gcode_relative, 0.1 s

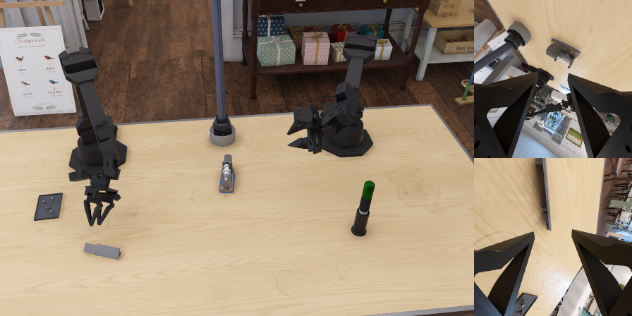R 460 -422 77, 63 -30 -71, 67 -24 70, 48. L 306 195 221, -38 -67 -64, 89 -9 -44, 38. Camera 1480 -94 1152, -76 8 -64, 10 99 0

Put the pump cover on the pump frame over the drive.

T1 G91 G1 X0.3 Y0.0 Z-0.5 A-0.1 B0.1 C0.2 S48.2
